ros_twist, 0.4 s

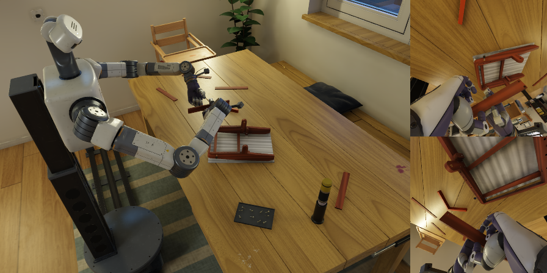R 605 21 199, 11 99 0, -7 1 -100, 12, tips 17 28 106, 18 65 107, 7 45 63, -10 43 56, -22 41 51. L 589 43 201, 0 -100 0, 8 0 100, 28, tips 16 -17 107, 16 -77 107, 6 -43 74, -10 -40 66, -21 -39 59. Base. Camera 125 -1159 1037, 27 73 -63, 91 -40 -7

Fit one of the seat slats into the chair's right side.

right_twist: {linear: {x: 0.000, y: 0.000, z: 0.000}, angular: {x: 0.00, y: 0.00, z: 0.00}}
right_gripper: {position: 0.000}
right_thumb: {thumb_x: 0.000, thumb_y: 0.000, thumb_z: 0.000}
right_index: {index_x: 0.000, index_y: 0.000, index_z: 0.000}
right_middle: {middle_x: 0.000, middle_y: 0.000, middle_z: 0.000}
right_ring: {ring_x: 0.000, ring_y: 0.000, ring_z: 0.000}
right_little: {little_x: 0.000, little_y: 0.000, little_z: 0.000}
left_twist: {linear: {x: -0.001, y: 0.008, z: -0.001}, angular: {x: 0.00, y: 0.00, z: 0.00}}
left_gripper: {position: 0.027}
left_thumb: {thumb_x: 0.000, thumb_y: 0.000, thumb_z: 0.000}
left_index: {index_x: 0.000, index_y: 0.000, index_z: 0.000}
left_middle: {middle_x: 0.000, middle_y: 0.000, middle_z: 0.000}
left_ring: {ring_x: 0.000, ring_y: 0.000, ring_z: 0.000}
left_little: {little_x: 0.000, little_y: 0.000, little_z: 0.000}
cmd_vel: {linear: {x: 0.000, y: 0.000}, angular: {z: 0.000}}
